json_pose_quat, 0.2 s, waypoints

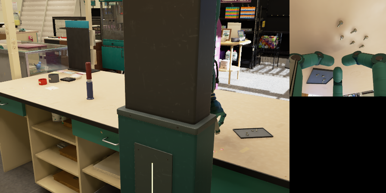R 425 84 36, 39 -5 -92, 74 62 28, 17, tips 0 -17 136, 15 9 136, -14 8 136. Base. Camera -713 -377 543, 77 57 -28, 60 -80 -1
{"arm": {"position": [0.425, 0.084, 0.036], "rotation": [0.187, 0.433, 0.879, 0.066], "gripper": 0.017, "thumb": [0.000, -0.017, 0.136], "index": [0.015, 0.009, 0.136], "middle": [-0.014, 0.008, 0.136]}, "base": [0.000, 0.000, 0.000]}

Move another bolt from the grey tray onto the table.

{"arm": {"position": [0.437, 0.074, 0.044], "rotation": [0.251, 0.537, 0.800, 0.090]}}
